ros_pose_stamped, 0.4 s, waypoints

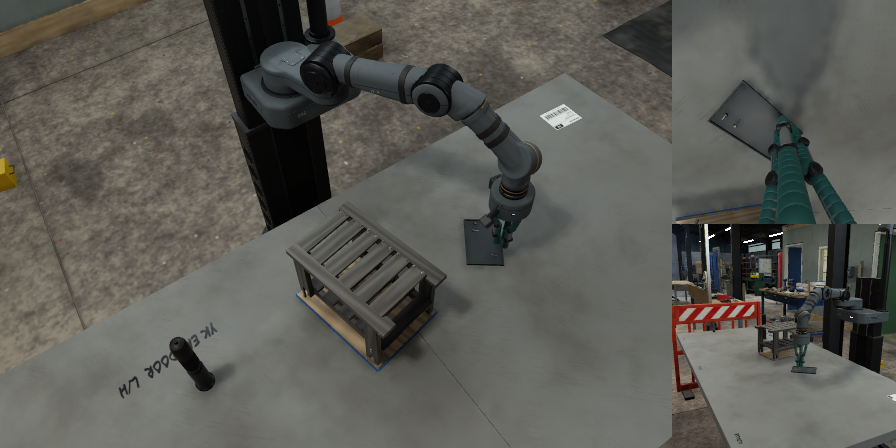R 660 260 45, 3 1 -100, 63 78 3, 13. Base. Camera 1176 -459 1242, -54 26 -80, 53 84 -8
pose: {position: {x: 0.6600, y: 0.2602, z: 0.0445}, orientation: {x: 0.333, y: 0.943, z: 0.011, w: 0.012}}
gripper: {position: 0.0133}
base: {forward: 0.0000, left: 0.0000, turn_left: 0.000}

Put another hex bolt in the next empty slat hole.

pose: {position: {x: 0.6612, y: 0.2242, z: 0.0259}, orientation: {x: 0.349, y: 0.937, z: 0.000, w: 0.001}}
gripper: {position: 0.0170}
